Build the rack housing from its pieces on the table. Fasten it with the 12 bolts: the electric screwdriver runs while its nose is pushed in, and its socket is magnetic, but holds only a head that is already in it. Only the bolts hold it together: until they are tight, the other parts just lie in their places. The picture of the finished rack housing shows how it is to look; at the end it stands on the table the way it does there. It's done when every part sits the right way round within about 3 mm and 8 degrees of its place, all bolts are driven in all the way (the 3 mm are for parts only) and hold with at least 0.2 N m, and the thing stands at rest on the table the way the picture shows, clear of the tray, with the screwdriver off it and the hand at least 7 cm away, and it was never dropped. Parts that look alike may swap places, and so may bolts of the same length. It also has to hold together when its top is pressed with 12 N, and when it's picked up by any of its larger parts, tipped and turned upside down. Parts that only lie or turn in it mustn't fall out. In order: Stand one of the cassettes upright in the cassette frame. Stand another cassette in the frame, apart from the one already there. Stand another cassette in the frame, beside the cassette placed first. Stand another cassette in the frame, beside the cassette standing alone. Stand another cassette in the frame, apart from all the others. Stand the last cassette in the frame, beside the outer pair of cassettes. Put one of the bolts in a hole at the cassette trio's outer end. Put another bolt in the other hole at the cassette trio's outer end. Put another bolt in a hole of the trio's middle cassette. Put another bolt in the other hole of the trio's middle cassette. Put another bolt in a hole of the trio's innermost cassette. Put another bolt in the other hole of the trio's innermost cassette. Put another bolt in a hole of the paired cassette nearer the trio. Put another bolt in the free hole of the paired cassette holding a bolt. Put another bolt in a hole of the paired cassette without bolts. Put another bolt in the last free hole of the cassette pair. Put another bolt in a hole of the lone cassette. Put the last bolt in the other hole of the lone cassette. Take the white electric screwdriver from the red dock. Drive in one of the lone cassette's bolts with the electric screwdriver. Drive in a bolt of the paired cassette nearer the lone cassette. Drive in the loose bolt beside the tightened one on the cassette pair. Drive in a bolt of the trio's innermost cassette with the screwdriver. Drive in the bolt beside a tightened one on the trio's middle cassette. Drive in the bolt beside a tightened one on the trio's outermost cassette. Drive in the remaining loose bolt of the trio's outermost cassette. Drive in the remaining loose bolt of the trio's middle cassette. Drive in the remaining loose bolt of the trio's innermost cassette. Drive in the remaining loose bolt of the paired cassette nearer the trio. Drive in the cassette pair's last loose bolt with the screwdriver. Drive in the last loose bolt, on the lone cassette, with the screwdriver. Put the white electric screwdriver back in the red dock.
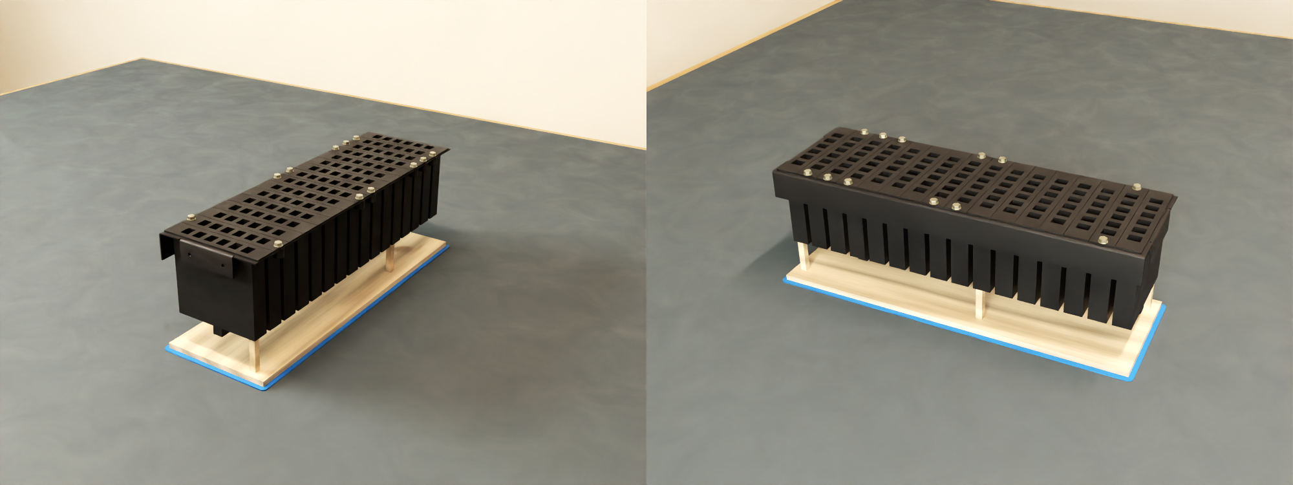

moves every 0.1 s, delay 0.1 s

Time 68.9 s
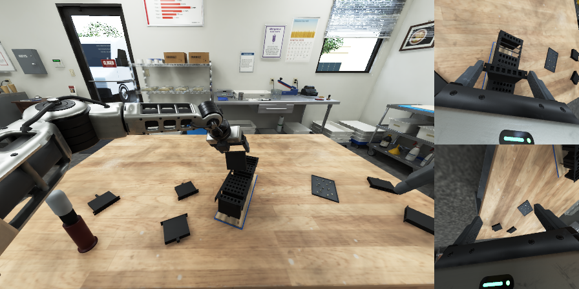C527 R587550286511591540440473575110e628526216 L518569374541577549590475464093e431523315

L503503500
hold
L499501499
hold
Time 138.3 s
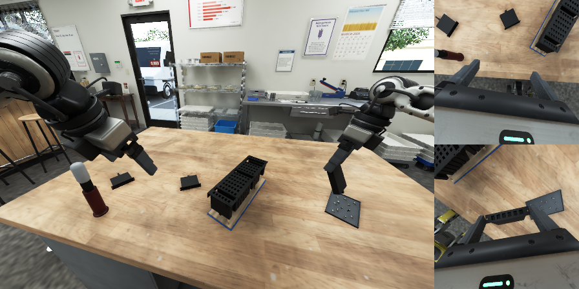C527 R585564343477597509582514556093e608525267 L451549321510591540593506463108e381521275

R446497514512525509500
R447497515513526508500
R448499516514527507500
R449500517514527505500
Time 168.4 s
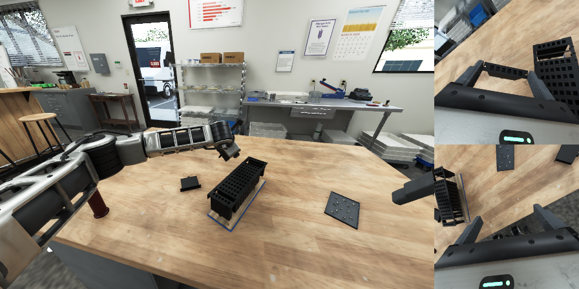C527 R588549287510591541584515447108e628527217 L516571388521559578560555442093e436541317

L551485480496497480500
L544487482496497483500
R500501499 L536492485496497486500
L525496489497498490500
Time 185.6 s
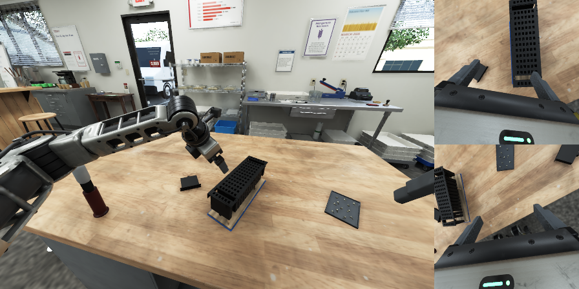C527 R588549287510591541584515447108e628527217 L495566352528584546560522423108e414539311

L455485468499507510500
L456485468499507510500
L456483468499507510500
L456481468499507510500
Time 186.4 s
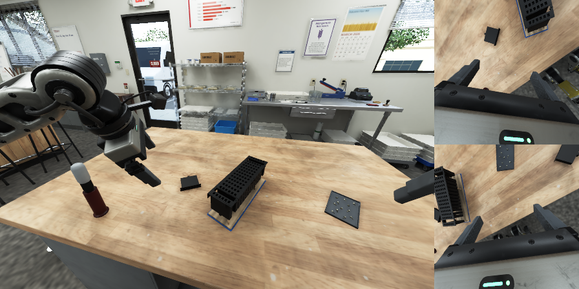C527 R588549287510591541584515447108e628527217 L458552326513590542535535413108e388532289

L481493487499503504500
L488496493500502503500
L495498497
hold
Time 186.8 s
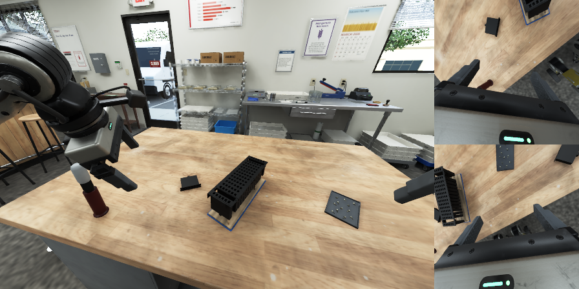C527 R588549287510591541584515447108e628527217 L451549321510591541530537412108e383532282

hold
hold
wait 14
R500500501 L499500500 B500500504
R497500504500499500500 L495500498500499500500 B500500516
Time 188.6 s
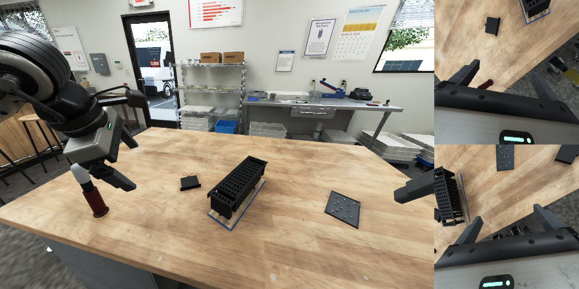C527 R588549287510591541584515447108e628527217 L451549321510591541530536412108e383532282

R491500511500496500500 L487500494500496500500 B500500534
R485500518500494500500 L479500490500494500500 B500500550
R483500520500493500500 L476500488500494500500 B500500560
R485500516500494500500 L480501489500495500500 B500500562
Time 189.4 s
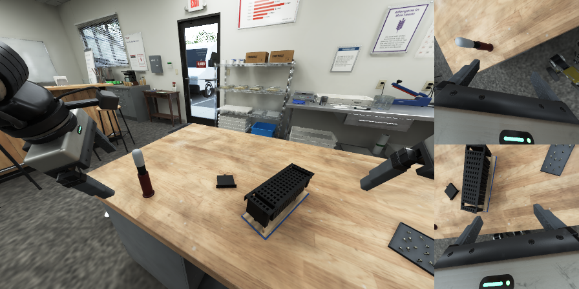C527 R581549294506591541588515455108e627523225 L442549316506591542538536415108e378533273

R518500480500507500500 L524500512500507500500
R515500483501505500500 L520500510500506500500
R508500490500503500500 L511500506
R502500496 L504500502500501500500
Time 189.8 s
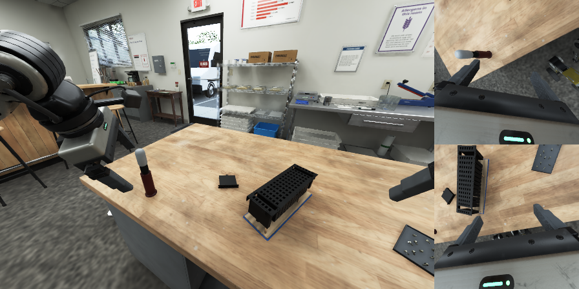C527 R587549287509591541584515448108e628526218 L450549321510591540531536412108e382532281

R500500499
R501500499 L501500500e499497498
hold
hold
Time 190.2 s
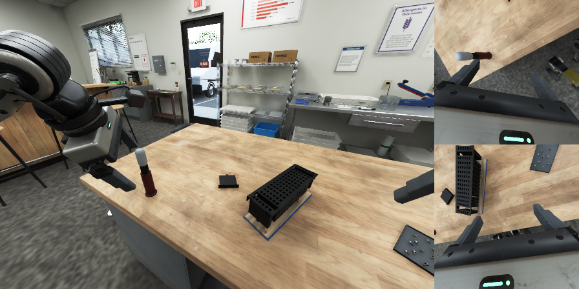C527 R588548287509591541584515448108e628527217 L451549321510591540530536412108e383531282

hold
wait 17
R501501500
R505503499499499501500
R510506497497498501500
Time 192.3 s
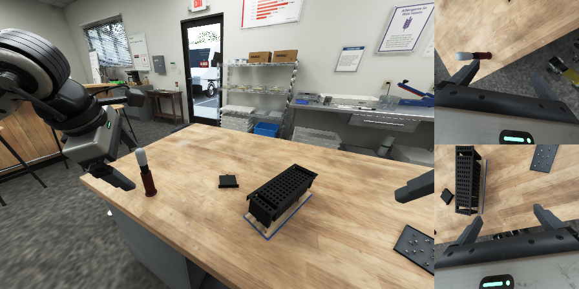C527 R588549287509591540584515448108e628527217 L451549321510591540530536412108e383531281

R517511494495496502500
R524517491493494502500
R533522489491492503500
R539525487489490504500
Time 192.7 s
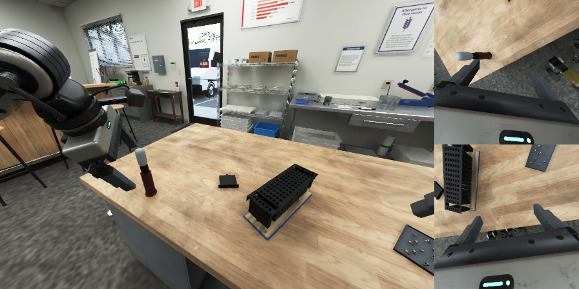C527 R596554284504594533587513453108e629531211 L451549321510591540530536412108e383531281

R543527486488489504500
R544527485487489503500
R545526484487489502500
R546525483487489502500
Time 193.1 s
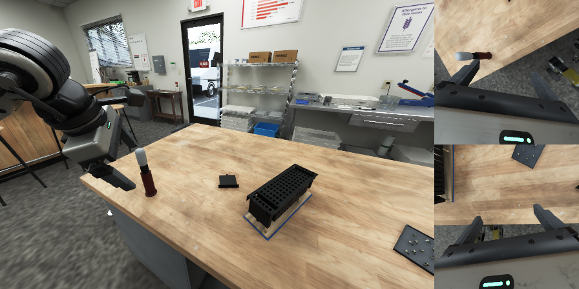C527 R614565278494599515593511465108e628536203 L451549321510591540530536412108e383531281

R546526483487489501500
R545528483487489500500
R544527484487489500500
R545526484487489500500
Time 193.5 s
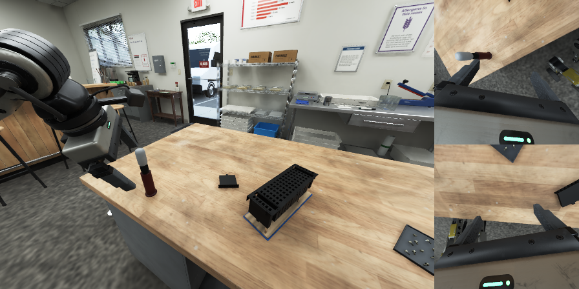C527 R634577271491599496597508479108e628537202 L451549321510591540530536412108e383531281

R547526485487489499500
R547526486487489498500
R547525486487488498500
R547524486487488497500e502498527
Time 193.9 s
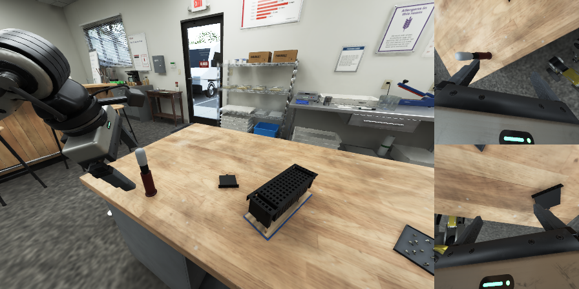C527 R653588264493597475600506493108e629537209 L451549321510591540530536412108e383531281

R547524486487489497500 Le500500500
R545522487488489497500e499502532
R540521490490490497500 Le501503501
R533518493492492496500e497504528
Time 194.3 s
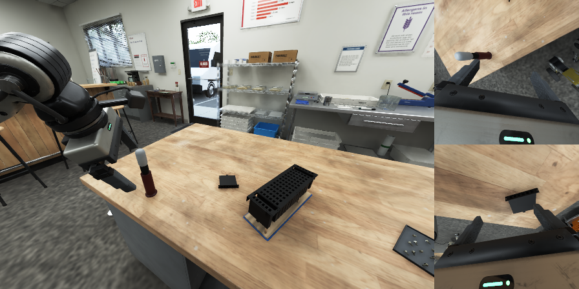C527 R672599258500591458600504508108e629539221 L451550321510591540530536412108e382532281

R523517494494494497500 Le501503502
R516511498496496497500
R508509499
R503504501
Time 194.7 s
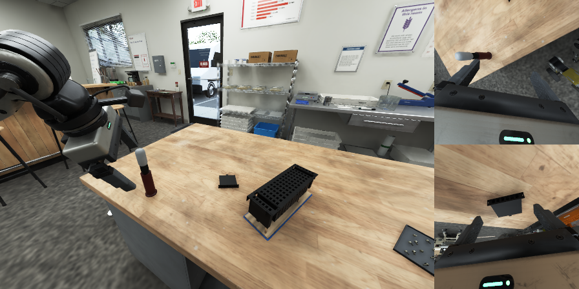C527 R681605256506587451599501515108e628541231 L451549321510591540530536412108e383531281

hold
hold
R500500501500499500500
hold
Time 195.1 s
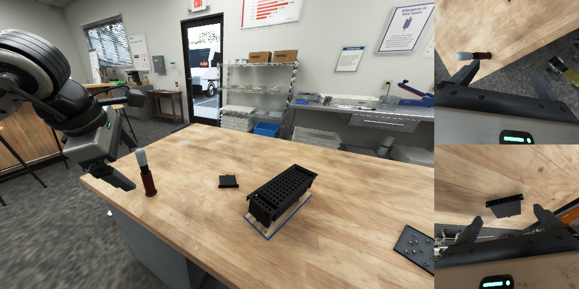C527 R682605256507587451599501515108e627541232 L451549321510591540530536412108e383531281

hold
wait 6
R500502499
R499504499
R499507499
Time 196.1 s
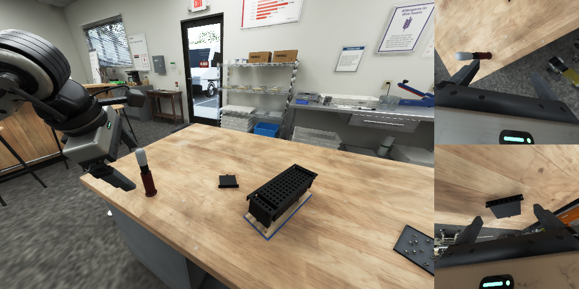C527 R682606256507587451599501516108e627541232 L451549321510591540530536412108e383531282

R499509498
R499510498
R499511498500501500497
R499510499
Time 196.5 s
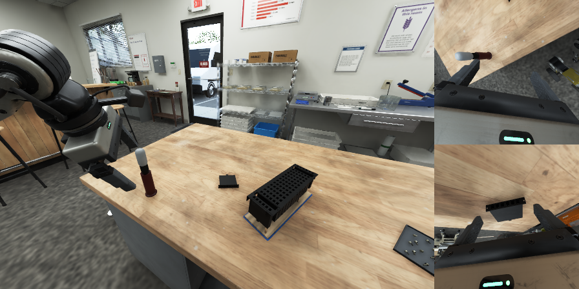C527 R681610255507587451599501516108e627543232 L451549321510591540530536412108e383531282

R499510499
R500509500
R500508500
R500507500
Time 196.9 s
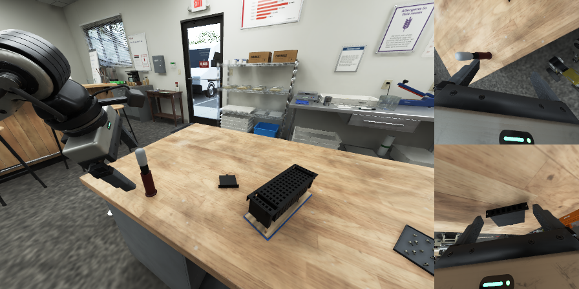C527 R681614255507587451599501515105e627544233 L451549321510591540530536412108e383531282

R500506500500500500497
R500506500
R499505501
R500503500
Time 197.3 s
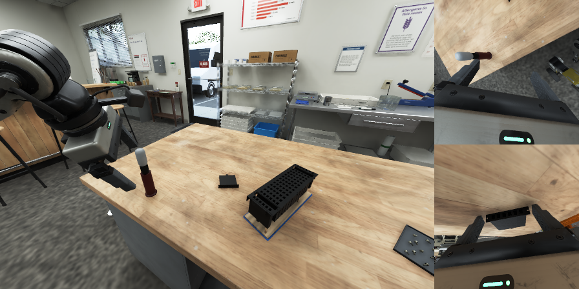C527 R681617255507587450599501515102e627546234 L451549321510591540530536412108e383531281

R500502500
hold
hold
R500500500500500500478
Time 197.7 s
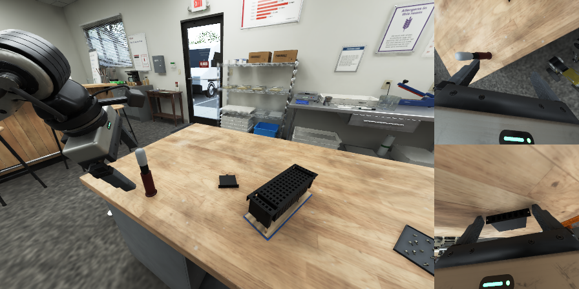C527 R681617255507587451599501515102e627546234 L451549321510591540530536412108e383531281

hold
hold
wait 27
R500498500
R500495500
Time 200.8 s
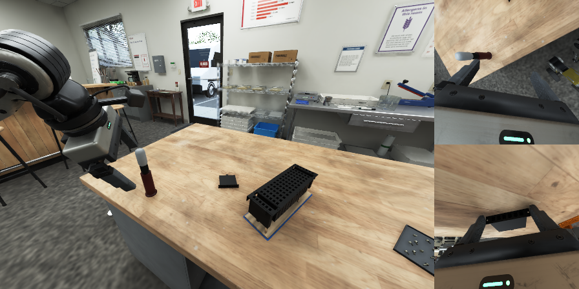C527 R681617255507587451599501515093e627546234 L451549321510591540530536412108e383531282

R499490500
R498484501501500499500
R496476503502501498500
R491468506502502497500
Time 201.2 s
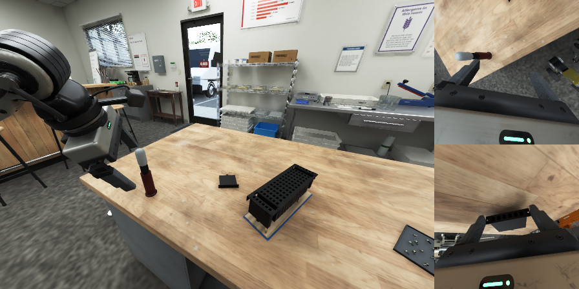C527 R680612255508587452599500515093e627544232 L451549321510591540530536412108e383531281

R485463509503503496500
R480460512504504494500
R475460514505505493500
R471461516506505493500
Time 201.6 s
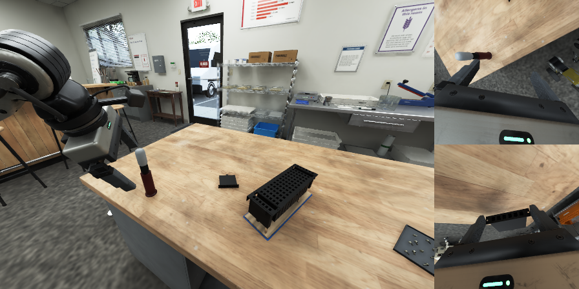C527 R673596259512589456599491510093e629538222 L451549321510591540530536412108e383531282

R467465519506505493500
R464469522507505492500
R460473525507505492500
R458475526507505493500e500492507
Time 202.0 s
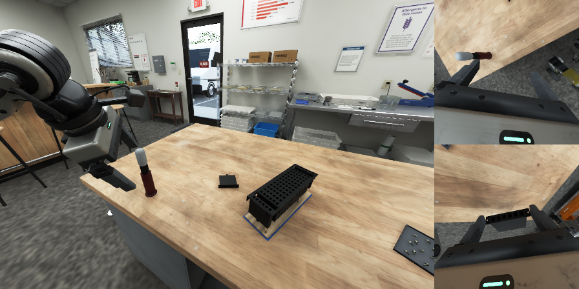C527 R659581267520591464598479501093e629535217 L451549321510591540530536412108e383531282

R456478527507505494500
R454481527507505494500e499489516
R453484527507505494500e497487519 Le501504501
R452485528507505494500
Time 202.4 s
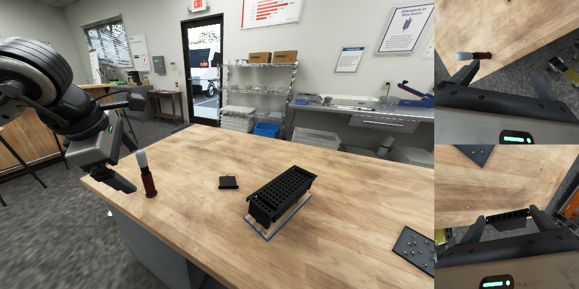C527 R640574278527592472595469492093e629534221 L451551321510591540530536412108e382532281

R453485529507505494500e494485528
R452487530507504494500e491477531
R452490530508504494500e488471531
R452492529508504494500e483467532
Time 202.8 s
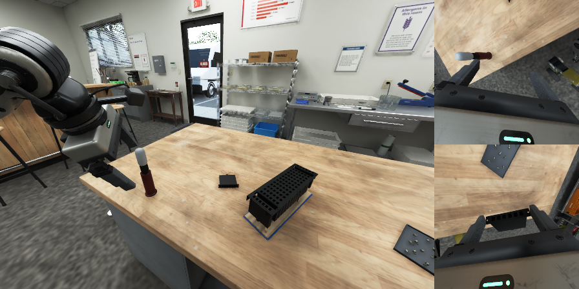C527 R620566290535592480590461482093e626524232 L451548321510591540530536412108e383530282

R452494529509505495500e479466534
R452495530509505495500
R452495530510505494500e473479537
R452496530510504494500e467477536
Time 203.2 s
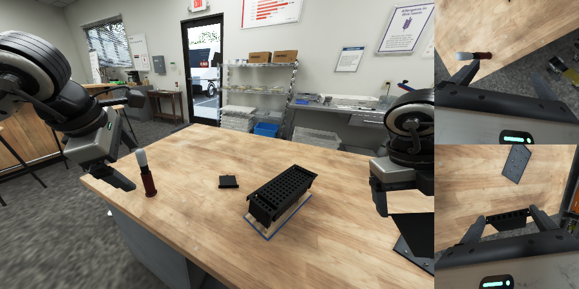C527 R600564303542590489585457470093e618512247 L451549321510591540530536412108e383531281

R453496530510504494500
R453497529511505495500e463485534
R453498528512505495500
R453498527512505495500
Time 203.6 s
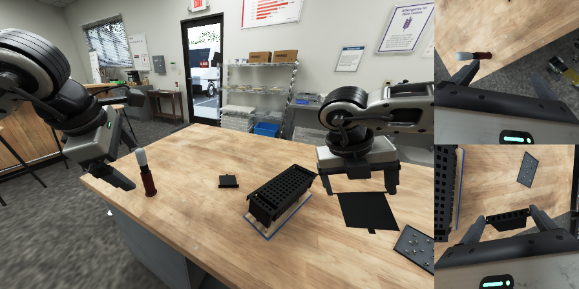C527 R580562315549587499579455457093e603504262 L451549321510591540530536412108e383530281

R452500527513505494500
R450503528515505494500
R451505529517505494500
R455506529519505494500
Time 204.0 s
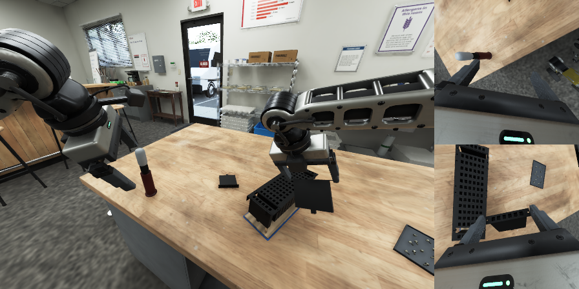C527 R559563327557581512571459443093e585502275 L451549321510591540530536412108e383531281

R461506526519504495500
R468507521518504496500
R477507516514503496500
R484506512510502497500
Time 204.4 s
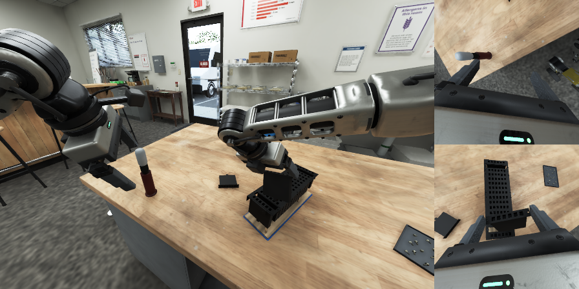C527 R543566337564571528564471428093e566505283 L451549321510591540530536412108e383530281

R491505507506501499500
R497504503
R500503500501500500500
R500501500
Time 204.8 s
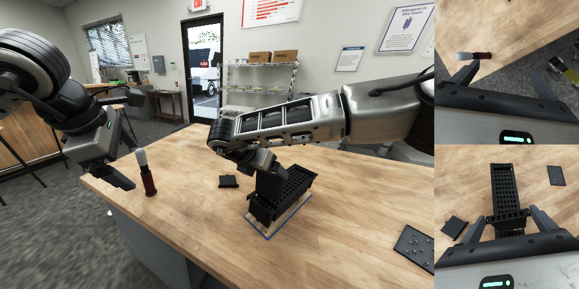C527 R540568339566568533562476426093e560507285 L451549321510591540530536412108e383531281

R500500500
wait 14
R500499501
R499499503
R499499503
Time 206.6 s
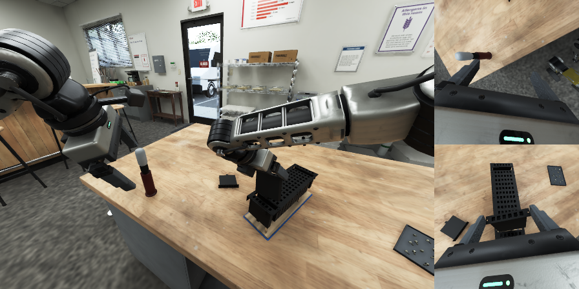C527 R540568339566568533562476425093e560507285 L451549321510591540530536412108e383531281

R499500502501500499500
R500502500
R500505499
R500506498
